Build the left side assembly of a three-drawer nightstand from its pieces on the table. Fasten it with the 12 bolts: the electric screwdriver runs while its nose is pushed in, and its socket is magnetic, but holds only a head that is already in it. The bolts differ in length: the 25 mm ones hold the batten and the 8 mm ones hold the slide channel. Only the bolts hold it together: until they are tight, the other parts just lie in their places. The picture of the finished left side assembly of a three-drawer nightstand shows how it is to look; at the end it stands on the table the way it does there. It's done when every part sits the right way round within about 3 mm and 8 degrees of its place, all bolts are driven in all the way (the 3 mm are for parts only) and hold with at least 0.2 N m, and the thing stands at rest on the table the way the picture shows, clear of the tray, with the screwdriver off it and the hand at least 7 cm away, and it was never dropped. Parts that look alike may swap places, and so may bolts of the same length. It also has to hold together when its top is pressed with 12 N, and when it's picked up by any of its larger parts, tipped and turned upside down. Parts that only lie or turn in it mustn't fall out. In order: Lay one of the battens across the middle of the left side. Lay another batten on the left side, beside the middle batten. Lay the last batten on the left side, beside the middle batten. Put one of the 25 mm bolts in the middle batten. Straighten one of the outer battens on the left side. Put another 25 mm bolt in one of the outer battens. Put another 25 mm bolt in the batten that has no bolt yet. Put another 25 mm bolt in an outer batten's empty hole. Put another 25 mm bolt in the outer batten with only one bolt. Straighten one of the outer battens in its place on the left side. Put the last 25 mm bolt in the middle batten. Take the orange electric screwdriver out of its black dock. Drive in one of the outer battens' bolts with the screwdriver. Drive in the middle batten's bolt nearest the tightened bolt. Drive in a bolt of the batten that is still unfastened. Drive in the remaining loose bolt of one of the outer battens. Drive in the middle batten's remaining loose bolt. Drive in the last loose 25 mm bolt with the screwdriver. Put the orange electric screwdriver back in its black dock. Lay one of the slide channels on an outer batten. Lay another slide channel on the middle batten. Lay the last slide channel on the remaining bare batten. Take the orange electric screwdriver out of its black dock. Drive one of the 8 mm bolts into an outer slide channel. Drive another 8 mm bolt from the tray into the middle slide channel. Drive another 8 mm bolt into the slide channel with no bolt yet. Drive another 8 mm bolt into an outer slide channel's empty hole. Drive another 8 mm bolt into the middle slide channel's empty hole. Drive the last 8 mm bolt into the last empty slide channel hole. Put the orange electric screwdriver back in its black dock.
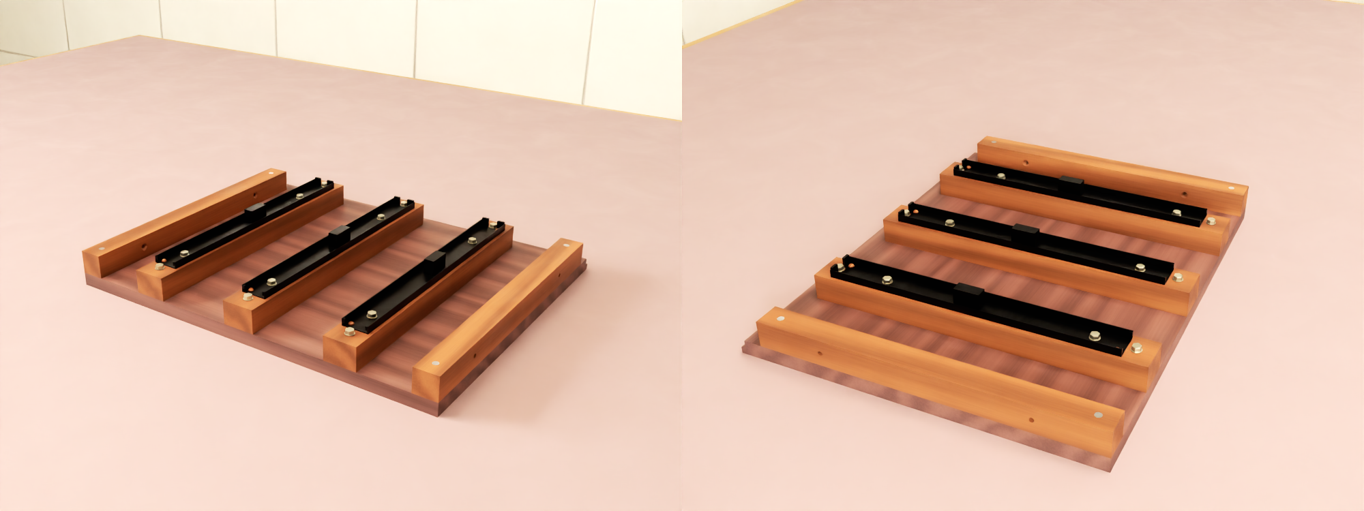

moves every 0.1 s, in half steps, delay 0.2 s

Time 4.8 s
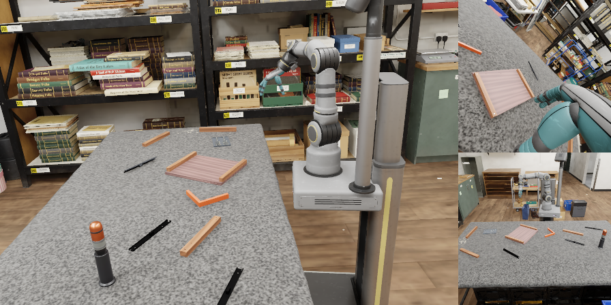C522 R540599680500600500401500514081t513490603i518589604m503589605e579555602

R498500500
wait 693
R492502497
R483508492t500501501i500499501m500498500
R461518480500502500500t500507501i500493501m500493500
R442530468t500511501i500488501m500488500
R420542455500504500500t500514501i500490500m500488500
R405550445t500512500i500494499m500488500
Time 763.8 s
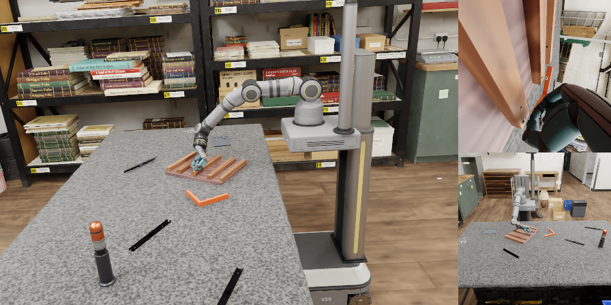C522 R446677654440564452563500422000t515533591i516545592m505537558e516597685

Rm500500502
hold
Rm500500501
hold
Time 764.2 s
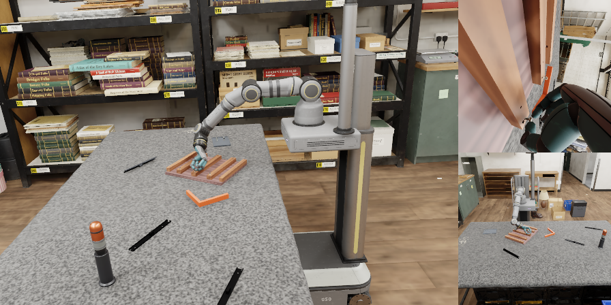C522 R446677654440564452563500422003t515528591i515551592m505537561e516597685

hold
hold
hold
hold
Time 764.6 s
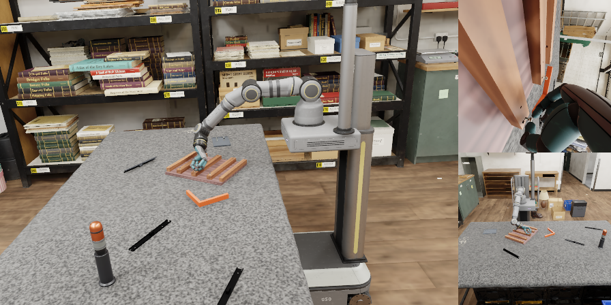C522 R446677654440564452563500422003t515528591i515551592m505537562e516597685

hold
hold
hold
hold
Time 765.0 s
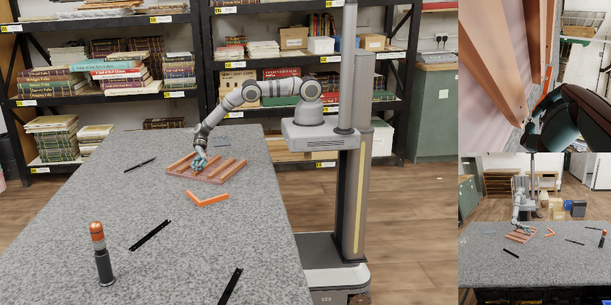C522 R446677654440564452563500422003t515528591i515551592m505537562e516597685

hold
hold
hold
hold
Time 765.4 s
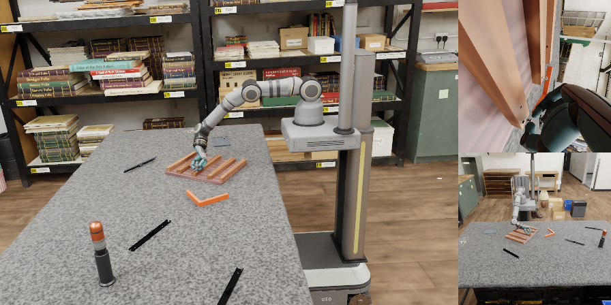C522 R446677654440564452563500422003t515528591i515551592m505537562e516597685

hold
hold
hold
hold
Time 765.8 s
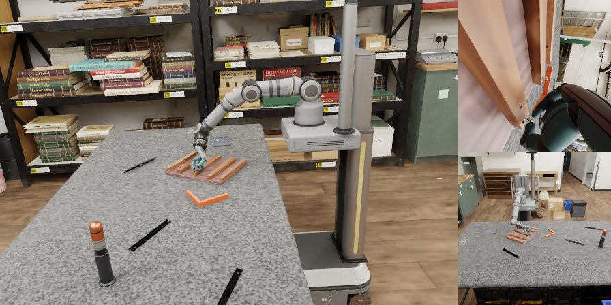C522 R446677654440564452563500422003t515528591i515551592m505537562e516597685

hold
hold
hold
hold
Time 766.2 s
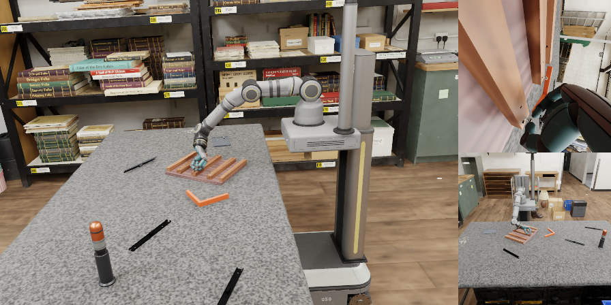C522 R446677654440564452563500422003t515528591i515551592m505537562e516597685

hold
hold
hold
hold
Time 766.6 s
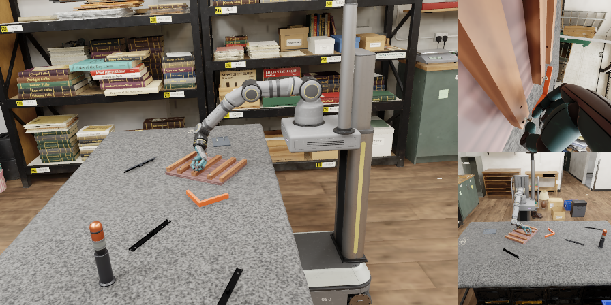C522 R446677654440564452563500422003t515528591i515551592m505537562e516597685

hold
hold
hold
hold
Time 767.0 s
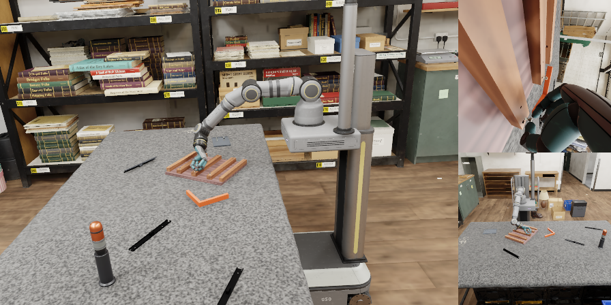C522 R446677654440564452563500422003t515528591i515551592m505537562e516597685

hold
hold
R502496500
R502492500
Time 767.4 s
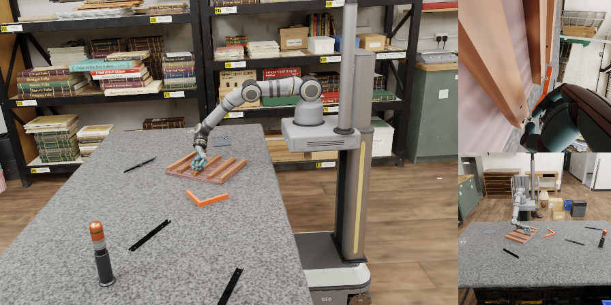C522 R446677654440564452563500422003t515528591i515551592m505537562e516597685

R502480500
R502468500
R500460500
R500460500
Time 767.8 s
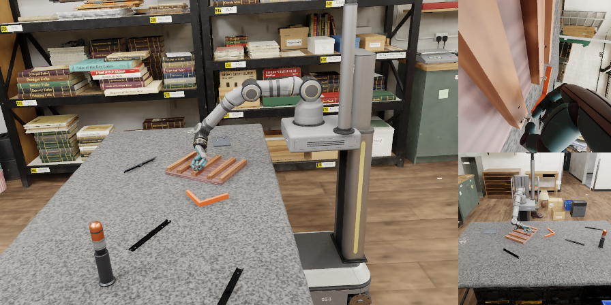C522 R447676654440564452563500422003t515528591i515551592m505537562e516595685

R500470502
R500482502
hold
hold
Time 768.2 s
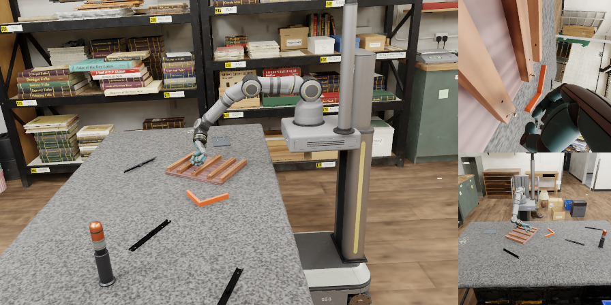C522 R447670654440564452563500422003t515528591i515551592m505537562e517590684

hold
hold
hold
hold
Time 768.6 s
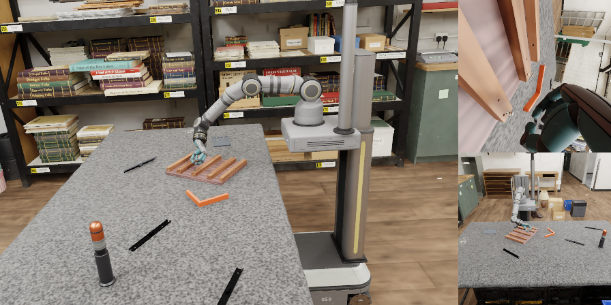C522 R447669654440564452563500422003t515528591i515551592m505537562e517589684

hold
hold
hold
hold
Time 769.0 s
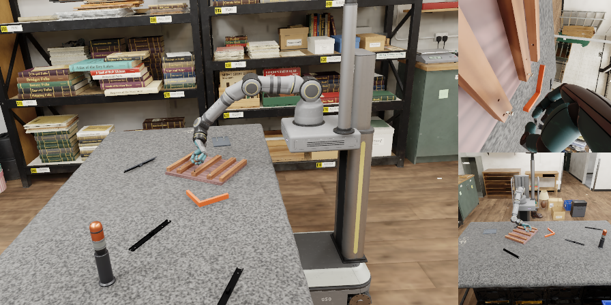C522 R447669654440564452563500422003t515528591i515551592m505537562e517589684

hold
hold
hold
hold
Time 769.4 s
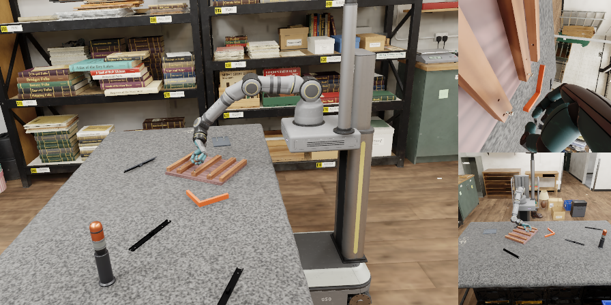C522 R447669654440564452563500422003t515528591i515551592m505537562e517590684

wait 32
R500498500
hold
hold
hold
hold
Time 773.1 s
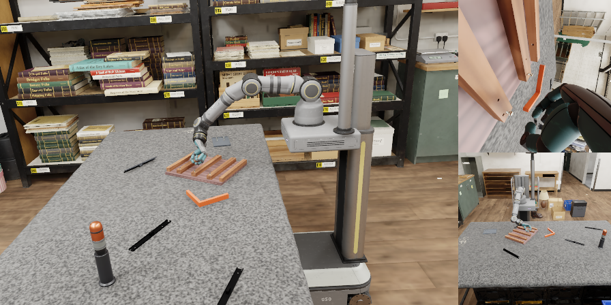C522 R447669654440564452563500423003t515528591i515551592m505537562e517589684

R500498502
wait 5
Ri500501502m500500501
Rt500494506i499508508m499500508
Rt500483513i500522514m498509527
Rt499469512i501530510m498534539
Rt499469506i503525503m499545532
Rt499478500i503516498m500541515
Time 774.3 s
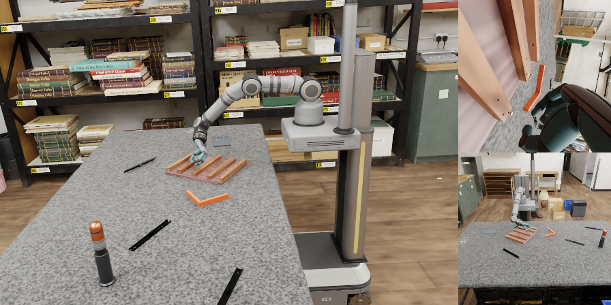C522 R447669654440564452563500422015t515521597i514561602m505537574e517589684

Rt499490499i502508499m501524503
Rt499496499m500512499
Rm500505499
hold
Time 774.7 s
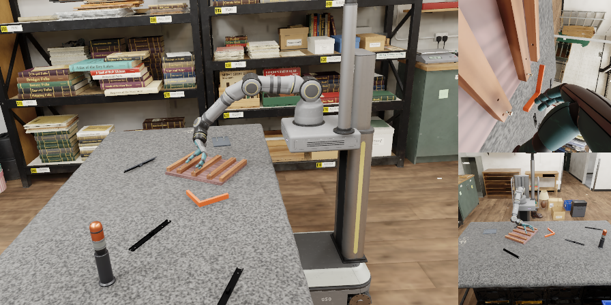C522 R447669654440564452563500422081t513491604i517588604m504585606e517589684

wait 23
R500498502500502500500
R500498504502506498500
R501498510505516493500
R500500516507524489500
